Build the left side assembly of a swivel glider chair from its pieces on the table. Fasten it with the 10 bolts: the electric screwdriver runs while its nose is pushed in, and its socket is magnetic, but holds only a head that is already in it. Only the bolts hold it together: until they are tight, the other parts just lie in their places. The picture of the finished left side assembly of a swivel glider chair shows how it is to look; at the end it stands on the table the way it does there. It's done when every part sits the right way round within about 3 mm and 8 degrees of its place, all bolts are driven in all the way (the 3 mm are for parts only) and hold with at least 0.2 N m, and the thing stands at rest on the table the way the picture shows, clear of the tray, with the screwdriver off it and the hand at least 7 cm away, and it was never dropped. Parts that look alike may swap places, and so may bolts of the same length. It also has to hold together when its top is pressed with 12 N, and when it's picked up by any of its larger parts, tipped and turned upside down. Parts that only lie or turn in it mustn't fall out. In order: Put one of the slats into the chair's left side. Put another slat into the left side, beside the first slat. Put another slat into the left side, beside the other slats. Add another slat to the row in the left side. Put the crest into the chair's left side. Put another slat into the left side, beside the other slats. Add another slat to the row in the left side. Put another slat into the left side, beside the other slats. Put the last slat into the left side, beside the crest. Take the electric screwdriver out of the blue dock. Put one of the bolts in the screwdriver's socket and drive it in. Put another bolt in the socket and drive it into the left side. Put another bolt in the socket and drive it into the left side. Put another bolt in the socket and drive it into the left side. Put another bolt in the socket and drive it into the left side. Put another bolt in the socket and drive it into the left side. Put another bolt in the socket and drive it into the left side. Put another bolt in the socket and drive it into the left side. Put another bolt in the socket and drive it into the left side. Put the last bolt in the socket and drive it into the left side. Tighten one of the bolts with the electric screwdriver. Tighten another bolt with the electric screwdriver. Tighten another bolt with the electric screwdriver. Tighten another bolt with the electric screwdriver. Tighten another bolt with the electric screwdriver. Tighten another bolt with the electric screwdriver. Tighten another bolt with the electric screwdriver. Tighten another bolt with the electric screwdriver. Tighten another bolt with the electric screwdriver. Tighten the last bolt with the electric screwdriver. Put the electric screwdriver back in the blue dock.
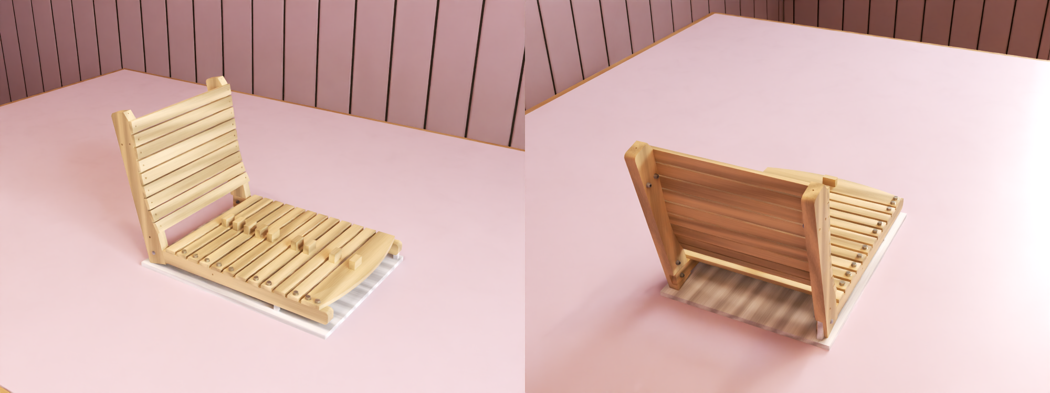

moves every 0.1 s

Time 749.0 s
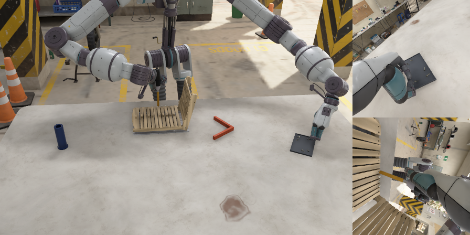C533 R495702641584543532459514590000t586617598i531558601m507549587e363649644 L662737571493599510542493590000t524456633i527427635m509446593e635646683

hold
R501500501
hold
R499500500
hold
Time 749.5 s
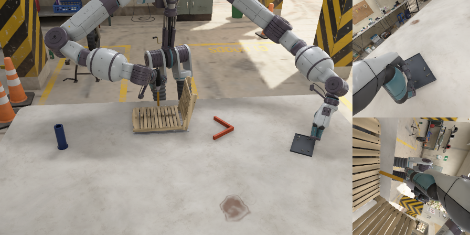C533 R495702641584543532459514590000t586617598i531558601m507549587e364649644 L662737571493599510542493590000t524456633i527427635m509446593e635646683

R500500500
hold
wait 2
R500500500
hold
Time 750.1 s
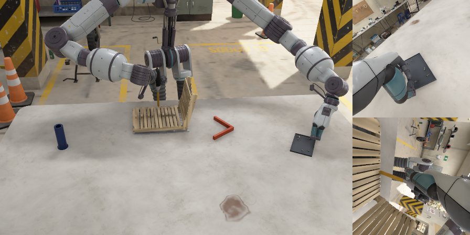C533 R495703641584543532459514590000t586617598i531558601m507549587e364649644 L662737571494599510542493590000t524456633i527427635m509446593e635646683

R501500501
hold
R500500500
hold
